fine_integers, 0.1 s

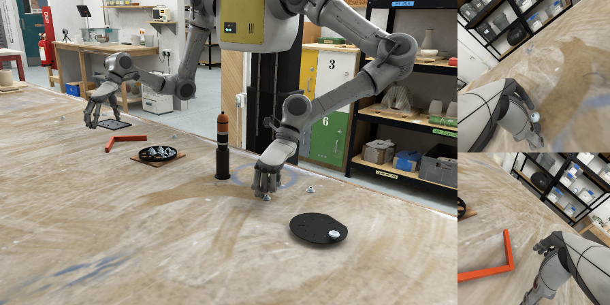R 550 -292 72, 0 0 -100, 99 14 0, 104, tips 9 -10 133, 25 112 135, 7 113 135, -11 113 131. L 522 447 13, 1 0 -100, -99 -10 -1, 17, tips 16 -27 122, 18 -74 124, 7 -47 80, -10 -44 72. Base. Camera 1237 966 457, -69 -63 -35, -68 74 1
55004,-29174,7202,20634,23668,-69,10370,876,-993,13308,2488,11227,13491,651,11270,13534,-1137,11312,13133,52167,44661,1311,-23303,21008,-114,1713,1585,-2709,12183,1756,-7396,12360,678,-4687,8012,-1049,-4356,7172,0,0,0

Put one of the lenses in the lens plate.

54986,-29182,7201,20634,23670,-67,10370,878,-985,13311,2491,11222,13493,654,11266,13535,-1140,11305,13136,52522,45058,583,-23296,20975,-126,1736,1565,-2688,12188,1757,-7410,12337,676,-4690,8042,-1047,-4356,7182,11,0,0
